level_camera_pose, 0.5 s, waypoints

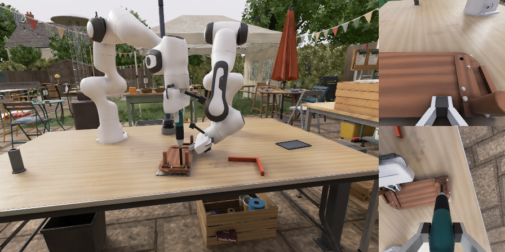R -44 153 728, 1 100 0, -26 0 -96, 31. L 0 346 916, -85 52 8, 10 1 99, 0. Camera 380, -1 25 97, 100 3 0
R489538432501600500474500404031 L500586479415552508510501599000

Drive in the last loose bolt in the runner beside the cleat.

R489538432501600500474500404022 L500588479416553508509500600000
